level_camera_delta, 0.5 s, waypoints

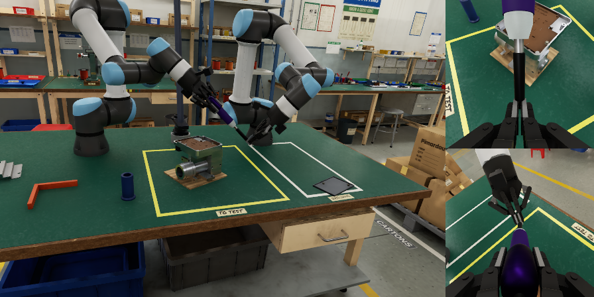R -14 249 1065, 75 66 -8, -33 26 -91, 34. L 135 362 1050, -63 77 7, 11 0 99, 3. Camera 544, 2 36 93, 100 -7 0

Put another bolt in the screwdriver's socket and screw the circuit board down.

R500500500500500500490 L500500500500500501514
